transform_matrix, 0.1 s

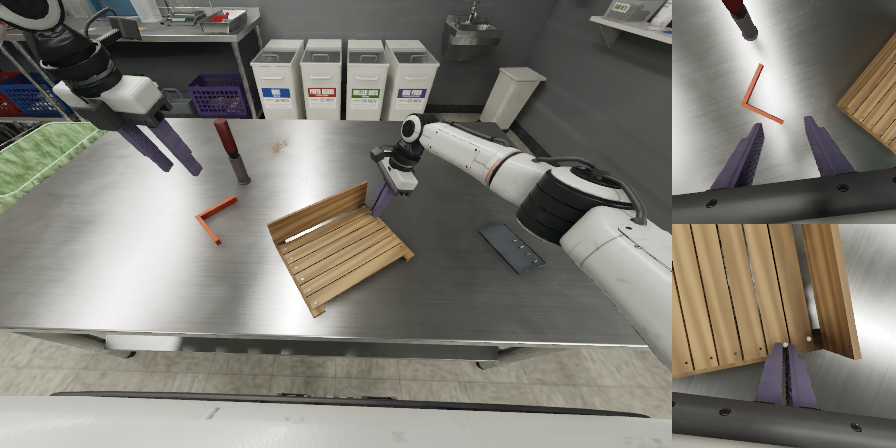R 608 -103 33, -6 25 -97, 97 25 1, 6. L 514 329 255, 20 -4 -98, -17 -98 1, 56. Base. Head 2 51. Camera 146 2 533, 63 2 -78, 3 -100 0
right matrix: -0.243 0.968 -0.057 0.608 0.936 0.249 0.249 -0.103 0.255 0.007 -0.967 0.033; gripper: 0.006
left matrix: 0.964 -0.174 0.202 0.514 -0.169 -0.985 -0.043 0.329 0.206 0.007 -0.978 0.255; gripper: 0.056
base: 0.000 0.000 0.000
head: 0.029 0.888

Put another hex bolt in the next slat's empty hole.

right matrix: -0.243 0.968 -0.057 0.608 0.936 0.249 0.248 -0.103 0.255 0.007 -0.967 0.032; gripper: 0.021
head: 0.028 0.888
